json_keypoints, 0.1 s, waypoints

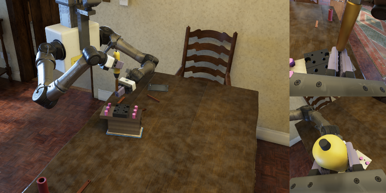R 526 -130 406, 15 87 -47, 98 -18 0, 35. L 523 -129 227, 8 -97 -23, -100 -9 0, 5. Base. Camera 1512 -1136 1046, -54 67 -51, 77 64 4
{"right": {"points": [507.3, -233.9, 462.7, 498.6, -124.8, 406.1, 552.9, -134.5, 406.2]}, "left": {"points": [513.2, -12.6, 255.6, 511.0, -129.9, 227.5, 535.5, -127.8, 227.5]}, "base": [0.0, 0.0, 0.000]}

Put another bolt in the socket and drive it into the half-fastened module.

{"right": {"points": [506.8, -233.1, 462.7, 506.9, -125.5, 405.9, 545.8, -132.7, 406.0]}, "left": {"points": [513.2, -12.5, 254.5, 505.9, -130.1, 226.1, 540.4, -127.2, 226.1]}, "base": [0.1, 0.0, 0.000]}
